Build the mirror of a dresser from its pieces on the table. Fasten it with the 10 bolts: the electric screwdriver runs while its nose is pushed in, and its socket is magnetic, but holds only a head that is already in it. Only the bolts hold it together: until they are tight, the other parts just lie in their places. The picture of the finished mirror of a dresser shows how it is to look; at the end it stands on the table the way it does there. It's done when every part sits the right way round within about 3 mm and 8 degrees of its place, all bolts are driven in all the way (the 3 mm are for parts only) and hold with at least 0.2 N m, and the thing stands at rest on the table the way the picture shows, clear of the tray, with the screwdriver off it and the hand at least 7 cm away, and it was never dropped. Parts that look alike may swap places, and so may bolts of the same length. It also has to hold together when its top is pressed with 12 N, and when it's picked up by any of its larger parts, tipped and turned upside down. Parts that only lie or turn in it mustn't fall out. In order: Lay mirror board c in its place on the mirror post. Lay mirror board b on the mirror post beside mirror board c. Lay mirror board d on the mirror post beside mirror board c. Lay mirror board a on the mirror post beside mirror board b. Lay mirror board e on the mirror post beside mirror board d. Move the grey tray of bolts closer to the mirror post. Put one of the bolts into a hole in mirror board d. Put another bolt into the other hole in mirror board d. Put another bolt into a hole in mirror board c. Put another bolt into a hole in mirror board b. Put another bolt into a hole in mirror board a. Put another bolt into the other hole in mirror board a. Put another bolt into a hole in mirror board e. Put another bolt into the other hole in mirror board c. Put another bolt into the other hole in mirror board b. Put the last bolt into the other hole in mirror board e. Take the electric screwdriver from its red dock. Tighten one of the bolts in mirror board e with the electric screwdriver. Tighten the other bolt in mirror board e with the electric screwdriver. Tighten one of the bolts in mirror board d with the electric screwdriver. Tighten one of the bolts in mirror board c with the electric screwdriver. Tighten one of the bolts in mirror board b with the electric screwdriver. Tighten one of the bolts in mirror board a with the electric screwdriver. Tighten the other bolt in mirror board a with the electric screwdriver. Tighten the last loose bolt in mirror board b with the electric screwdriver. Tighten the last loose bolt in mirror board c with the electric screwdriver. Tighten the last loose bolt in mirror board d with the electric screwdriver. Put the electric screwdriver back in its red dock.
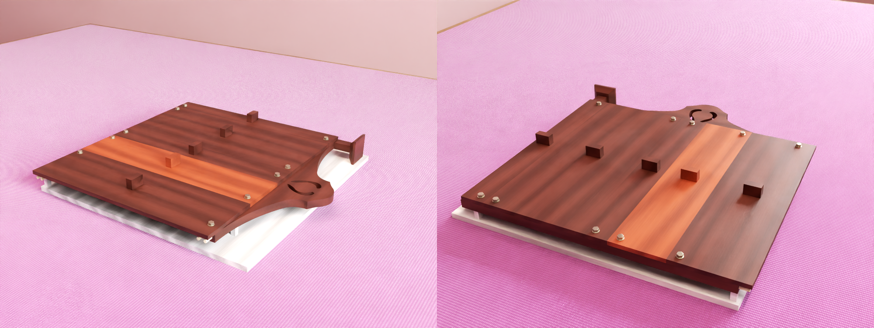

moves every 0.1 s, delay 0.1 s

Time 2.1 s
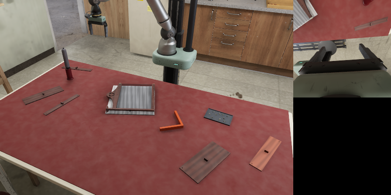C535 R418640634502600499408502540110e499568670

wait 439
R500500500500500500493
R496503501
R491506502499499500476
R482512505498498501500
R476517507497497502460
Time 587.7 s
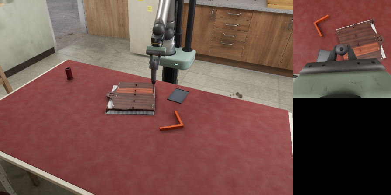C535 R511661551488581443402500521031e537562657

hold
hold
hold
R500505501
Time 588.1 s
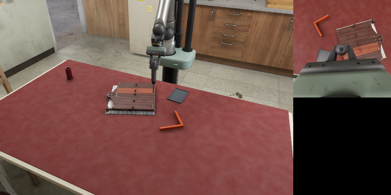C535 R511661551488581443402500521031e537562657

hold
hold
hold
hold
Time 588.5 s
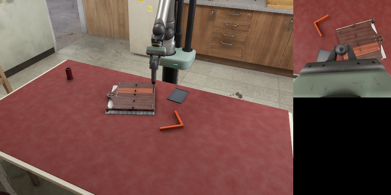C535 R511661551488581443402500521031e537562657

hold
R500505500
hold
R500505500
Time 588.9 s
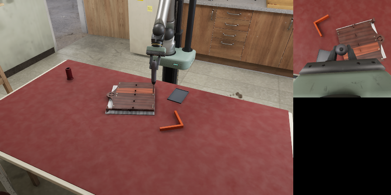C535 R511661551488581443402500521031e537562657

hold
hold
hold
hold
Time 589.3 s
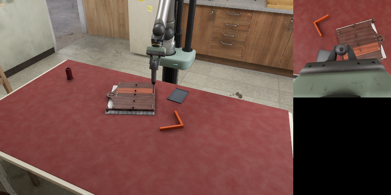C535 R511662551488581443402500521031e537562657

hold
hold
hold
hold
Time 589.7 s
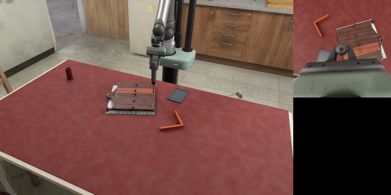C535 R511662551488581443402500521031e537562657

hold
hold
R500504501
hold
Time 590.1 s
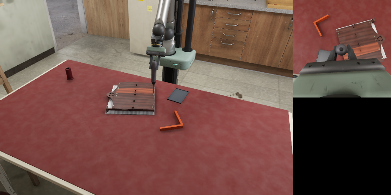C535 R511662551488581443402500521031e536562657

hold
hold
hold
R500501500501497500500
R501498500501495500500
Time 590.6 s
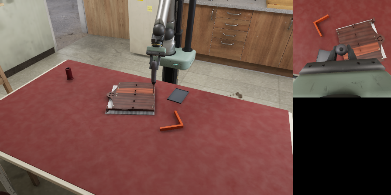C535 R511662551488581442402500521031e537562657

R501496500500495500500
R501495500500497500500
hold
hold
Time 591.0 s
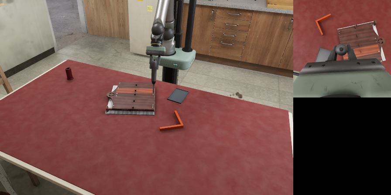C535 R511660551491581442401500515031e535561658

hold
hold
R500499501
hold
hold
R500499500
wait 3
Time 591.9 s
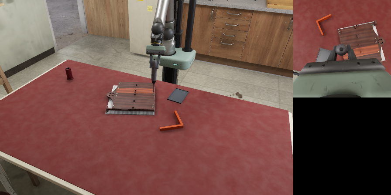C535 R512660551492581442401500514031e535561658

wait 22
R500495500
R499492500
R499492496500501500500
R499494491500502500500
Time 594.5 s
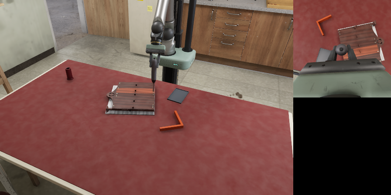C535 R511658551491581442401500515031e535561659

R499497488500503500500
R499499488499504500500
R499501491
R500501495500501500500
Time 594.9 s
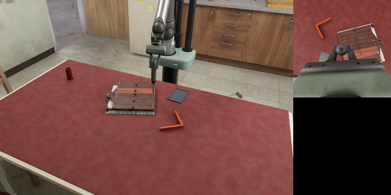C535 R511657546489581443402500519031e536562655

R499501498500501500500
hold
hold
hold
hold
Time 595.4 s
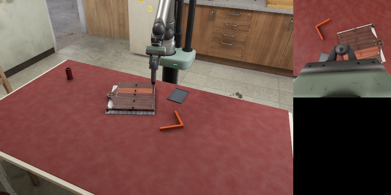C535 R511658545488581443402500520031e536563654

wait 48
R501500501
R501502501
R501503501
R500503500
R500502500
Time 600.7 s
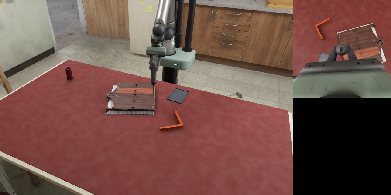C535 R511659545488581443402500520031e536563653

R500503500
R500505500
R500507500
R500507500
